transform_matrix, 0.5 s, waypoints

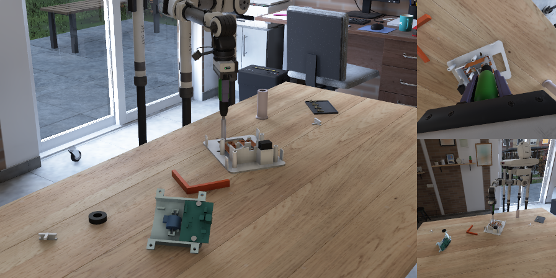R 575 -513 187, 1 0 -100, -76 65 -1, 35. Base. Camera 1671 -1985 779, -57 73 -37, 79 62 0
matrix: -0.652 -0.758 0.009 0.575 -0.758 0.652 0.002 -0.513 -0.008 -0.006 -1.000 0.187; gripper: 0.035
base: 0.000 0.000 0.000

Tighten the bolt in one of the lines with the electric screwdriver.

matrix: -0.880 -0.474 0.011 0.573 -0.474 0.881 -0.002 -0.512 -0.008 -0.007 -1.000 0.187; gripper: 0.025
